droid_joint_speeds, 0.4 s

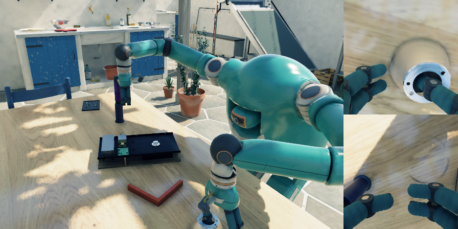R joints 74 103 -38 105 103 -91 -43, 457 -434 134, 0 0 -100, 34 94 0, 16, tips 0 -17 129, 12 16 131, -12 16 131. L joints 87 78 -54 105 -91 90 -30, 508 290 44, -1 -1 -100, 22 -98 1, 36, tips 0 27 145, 12 -27 147, -12 -26 147. Torso joints 356. Base. Camera 891 683 590, -48 -78 -39, -86 52 1

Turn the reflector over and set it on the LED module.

[0.00, 0.00, 0.00, 0.00, 0.00, 0.00, 0.00, 0.87, 0.000, 0.000, 0.000, 0.000, 0.000, 0.000, 0.000, 0.000, 0.000, 0.00, 0.00, 0.00, 0.00, 0.00, 0.00, 0.00, 0.79, 0.000, -0.011, 0.000, 0.000, 0.016, 0.000, 0.000, 0.013, 0.000, 0.000, 0.000, 0.000, 0.000]
